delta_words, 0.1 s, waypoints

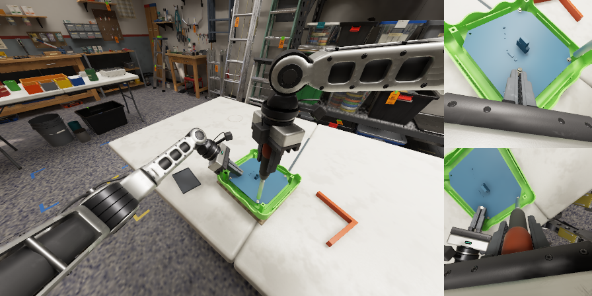R 113 261 274, 1 100 0, 35 0 -94, 35. L 64 423 390, 74 66 -12, -16 0 -99, 3. Base. Head -6 38. Camera 484, 0 62 79, 100 0 0

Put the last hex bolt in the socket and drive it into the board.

R left 3 up 14 away 1 cw 1 close 34 L left 1 up 12 tipaway 1 cw 1 tipleft 1 open 2 B500500500 E496500
